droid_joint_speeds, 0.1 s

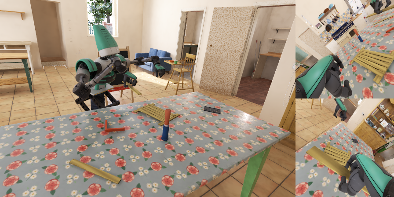R joints 76 45 -28 101 87 -97 -16, 529 -191 1022, 0 0 -100, 50 87 0, 15, tips 17 26 107, 17 67 107, 7 45 63, -10 43 56, -22 41 51. L joints 98 78 -69 114 95 -53 2, 549 239 1008, 22 -16 -96, -79 55 -27, 25, tips 16 -19 106, 17 -74 107, 6 -43 74, -10 -40 66, -21 -39 60. Torso joints 167. Base. Camera 1220 -1140 1424, -45 80 -38, 86 51 6

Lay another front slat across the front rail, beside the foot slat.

[-0.01, 0.02, 0.02, 0.02, 0.02, 0.00, 0.00, 1.00, 0.000, 0.000, 0.000, 0.000, 0.000, 0.000, 0.000, 0.000, 0.000, 0.000, 0.000, 0.000, 0.000, 0.000, 0.000, 0.01, 0.01, 0.01, 0.03, -0.01, -0.01, 0.02, 0.74, 0.000, 0.000, 0.000, 0.000, 0.000, 0.000, 0.000, 0.000, 0.000, 0.000, 0.000, 0.000, 0.000, 0.000, 0.000, 0.000, 0.154, 0.235, -0.33]
